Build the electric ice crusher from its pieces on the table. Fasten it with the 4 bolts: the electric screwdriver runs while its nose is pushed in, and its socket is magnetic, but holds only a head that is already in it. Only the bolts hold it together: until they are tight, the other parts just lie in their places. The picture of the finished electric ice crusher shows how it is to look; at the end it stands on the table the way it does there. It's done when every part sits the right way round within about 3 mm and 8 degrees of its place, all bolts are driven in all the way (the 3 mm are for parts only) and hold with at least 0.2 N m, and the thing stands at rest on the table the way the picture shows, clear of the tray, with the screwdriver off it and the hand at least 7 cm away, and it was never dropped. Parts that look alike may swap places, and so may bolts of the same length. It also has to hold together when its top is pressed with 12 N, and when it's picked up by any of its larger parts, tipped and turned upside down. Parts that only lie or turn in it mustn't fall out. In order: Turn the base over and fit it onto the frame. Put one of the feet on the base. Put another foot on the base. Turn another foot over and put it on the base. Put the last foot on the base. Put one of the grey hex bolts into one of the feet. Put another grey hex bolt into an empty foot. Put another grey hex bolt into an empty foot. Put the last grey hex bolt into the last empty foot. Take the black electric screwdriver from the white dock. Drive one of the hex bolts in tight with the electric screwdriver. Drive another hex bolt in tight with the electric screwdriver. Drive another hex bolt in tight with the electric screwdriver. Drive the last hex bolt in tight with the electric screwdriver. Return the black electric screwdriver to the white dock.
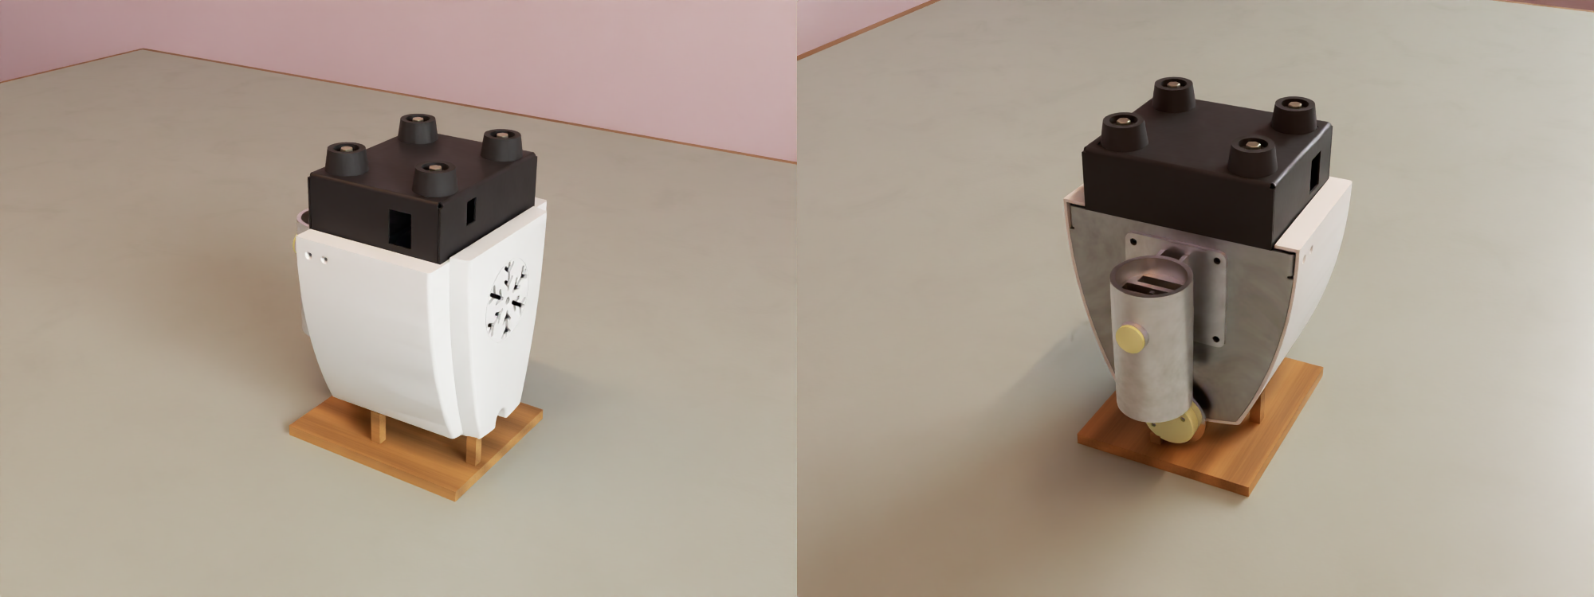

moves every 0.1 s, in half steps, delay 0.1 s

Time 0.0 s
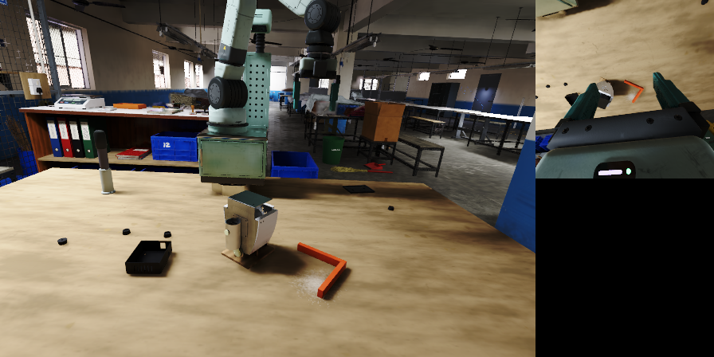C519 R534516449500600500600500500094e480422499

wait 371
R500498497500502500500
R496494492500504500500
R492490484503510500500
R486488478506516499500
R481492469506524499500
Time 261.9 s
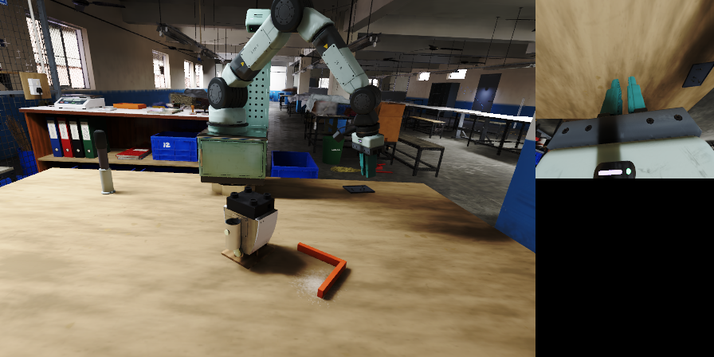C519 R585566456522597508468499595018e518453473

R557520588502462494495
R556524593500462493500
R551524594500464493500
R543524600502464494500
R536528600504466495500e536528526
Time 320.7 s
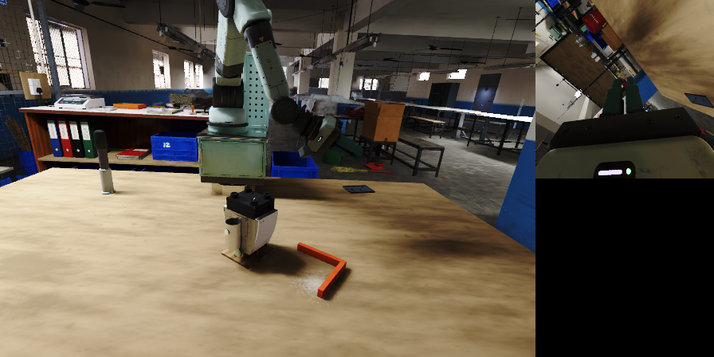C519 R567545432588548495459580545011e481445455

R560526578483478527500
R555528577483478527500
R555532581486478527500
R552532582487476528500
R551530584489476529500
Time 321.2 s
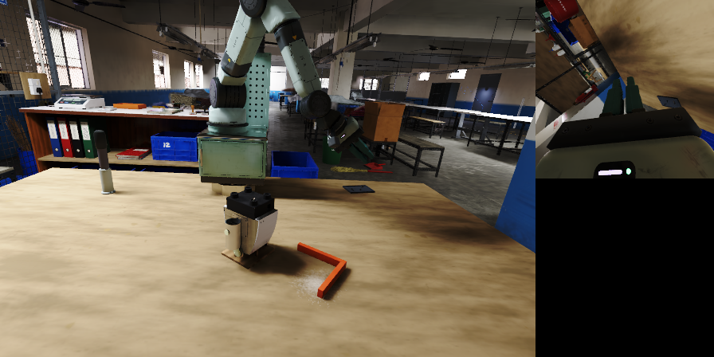C519 R582552453574568504433571523011e497444464

R547530586490476527500
R542536592492476529500
R534540593493476530500
R525538595493476530500
R518534592494476528500
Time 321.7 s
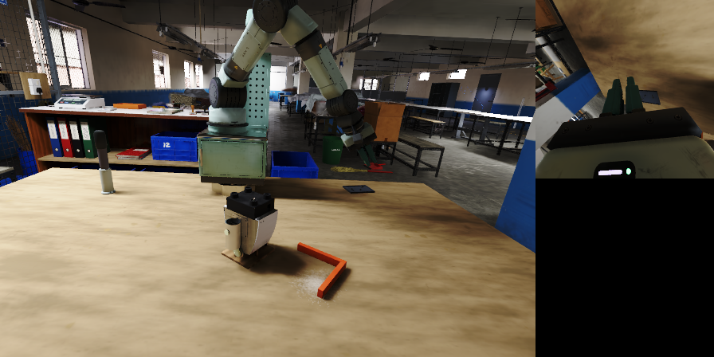C519 R591561474554583511416554503011e503451460

R516536601498476530500
R516540601499478532500
R512544595499478532500
R510550596499478532500
R502554596501480530500
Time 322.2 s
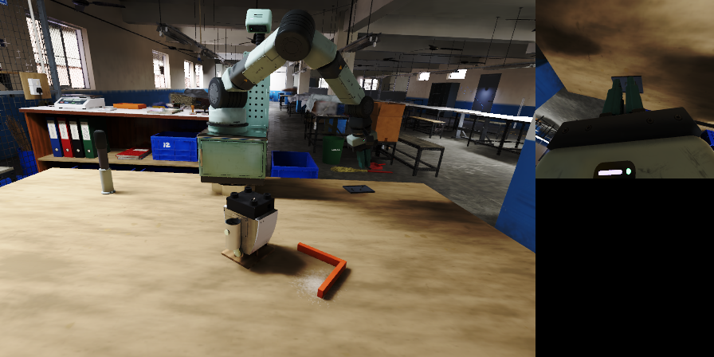C519 R596572502523596518405526481011e522472459

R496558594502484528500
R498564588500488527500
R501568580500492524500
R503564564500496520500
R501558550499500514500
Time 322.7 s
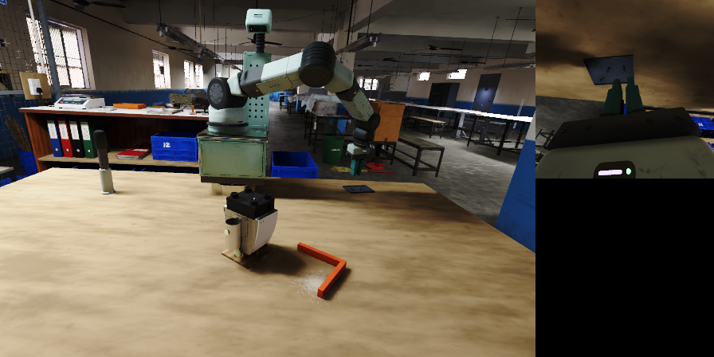C519 R596589523498598520404504472011e539488473

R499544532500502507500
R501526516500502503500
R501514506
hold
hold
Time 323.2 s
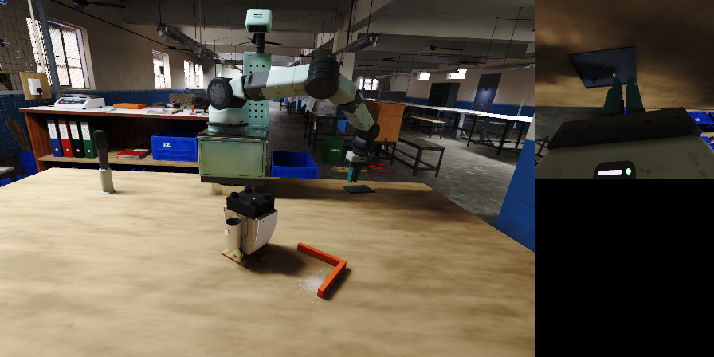C519 R596596528495598520404500473011e543494477

hold
R500500500
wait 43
R500494500
R501490498500502500500
R503484500502506501500
R503482502504512501500e494496491
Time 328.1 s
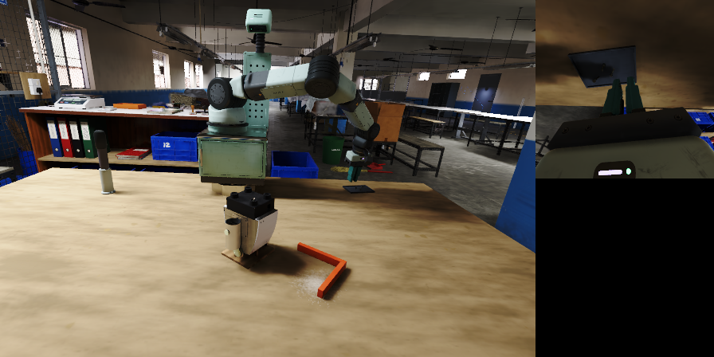C519 R596594528495598520403500474011e542493476

R506482505506520502500
R510486507507526500503
R513490509509532501500
R513496509509536501500
R515502511509536501495
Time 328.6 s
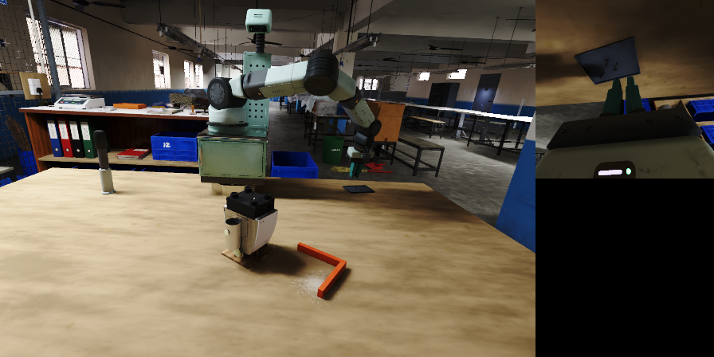C519 R598591529498596526400500492014e541491475

R516504509507536500500
R515508511506536499500
R515512511503534500500
R513514509501530498500
R511514505501524498500
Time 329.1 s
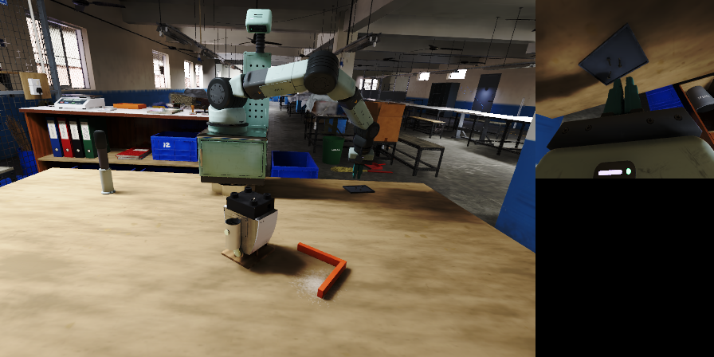C519 R602593532508595531404499528008e542490477

R508512503501516498500
R503510502500510500500
R502506501
hold
hold
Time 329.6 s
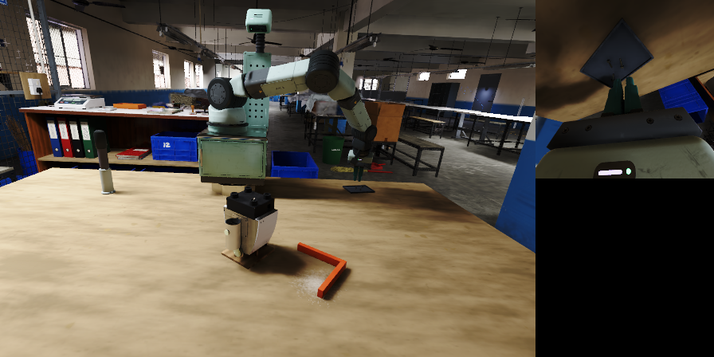C519 R603595533512595530408500538008e543489479

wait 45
R500504500
R500508497499498502500
R500516497496498502500
R498524499494498501500
R498528499494496501500
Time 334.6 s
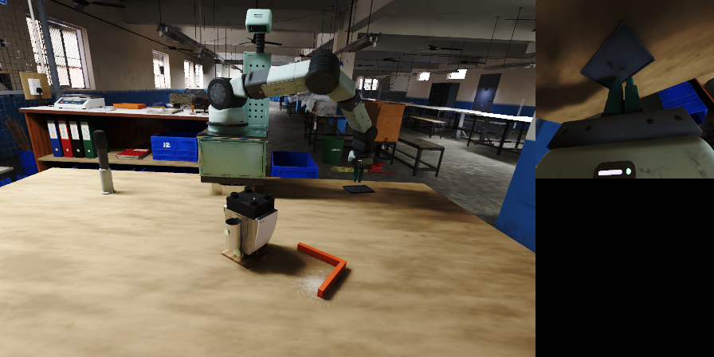C519 R603597532511595528407500537008e544491481

R500526497496498502500
R500522497
R500514500
R500506500
hold
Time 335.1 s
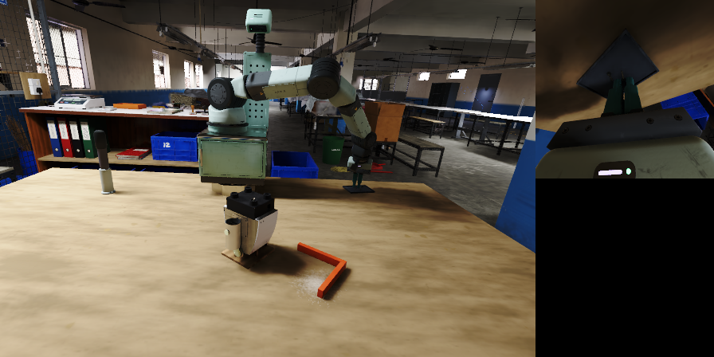C519 R603603532510596526407500536008e545494482

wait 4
R499502502
hold
R500502500
hold
R500502500
hold
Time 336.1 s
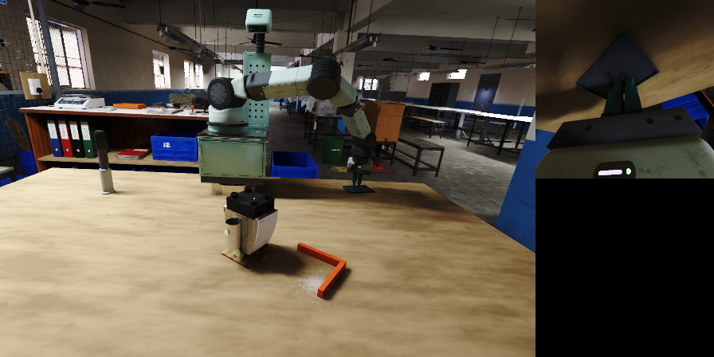C519 R603603532510596526407500536008e545494482

R500502500
R500502500500498500497
hold
hold
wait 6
Re507480527
